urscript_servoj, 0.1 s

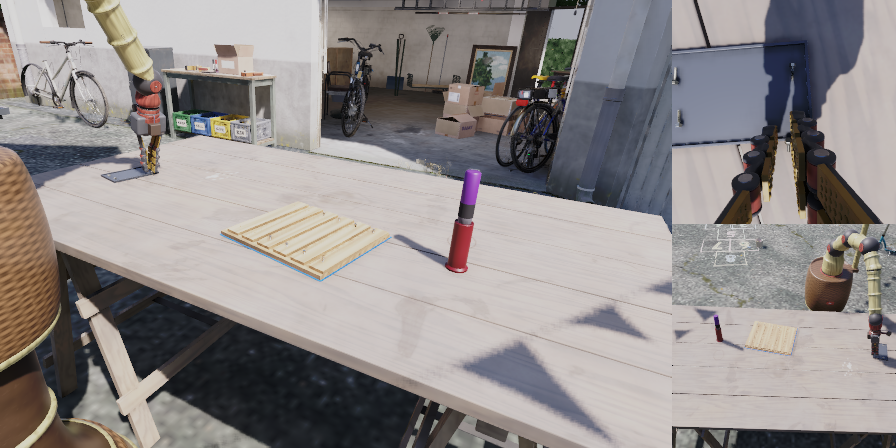R joints -15 49 17 80 28 30 95, 686 239 34, 6 26 -97, 97 -25 -1, 12. Torso joints 255. Base. Camera -215 -897 437, 82 40 -41, 45 -89 4
servoj([-0.2568, 0.8559, 0.3004, 1.3899, 0.4875, 0.5194, 1.6620])
rq_move(232)
set_torso([0.255])
set_base([0.000, 0.000, 0.0000])

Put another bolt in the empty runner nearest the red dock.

servoj([-0.3413, 0.9345, 0.2115, 1.3276, 0.0518, 0.6456, 2.0878])
